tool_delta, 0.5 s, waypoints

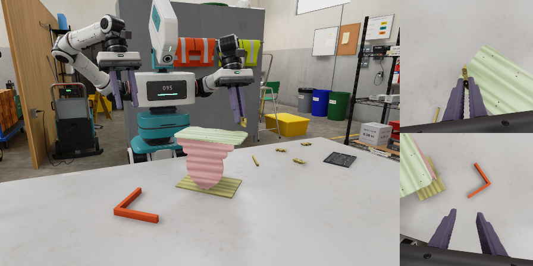R -234 130 810, 19 94 -28, -85 1 -53, 43. L 135 183 821, 14 93 -35, -93 0 -38, 9. Base. Camera 409, 0 27 96, 100 0 0

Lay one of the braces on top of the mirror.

R500500500500500500500 L492505510500500500491
